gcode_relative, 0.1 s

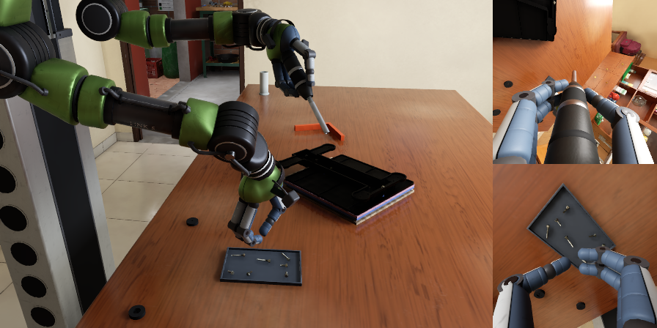R 402 -120 57, -5 -5 -100, -56 -82 7, 10, tips 0 -14 129, 12 13 131, -12 13 131. L 463 106 292, 48 -56 -67, 56 -40 73, 20, tips 0 19 145, 12 -18 146, -12 -19 146. Base. Camera 504 -751 511, -17 89 -42, 98 18 -2

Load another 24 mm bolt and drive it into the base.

T1 G91 G1 X1.4 Y0.4 Z-6.3 A0.1 B-0.1 C-1.6 S9.8
T2 G91 G1 X0.0 Y0.0 Z0.0 A0.0 B0.0 C0.0 S5.3
